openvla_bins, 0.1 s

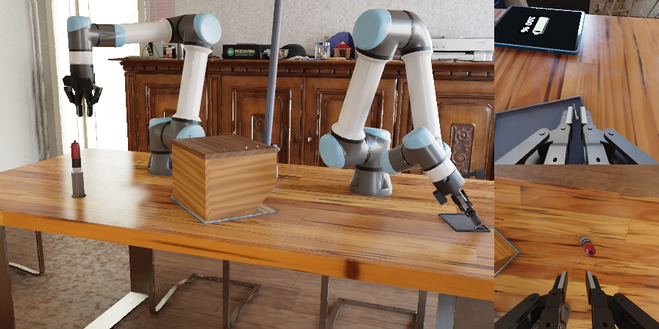R -542 -184 1676, 0 98 22, -97 -6 23, 27. L 641 150 1419, 59 81 3, -24 21 -95, 10. Camera 491, 0 -98 -22

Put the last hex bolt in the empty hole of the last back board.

128 128 128 128 128 128 81 127 129 129 128 128 128 30
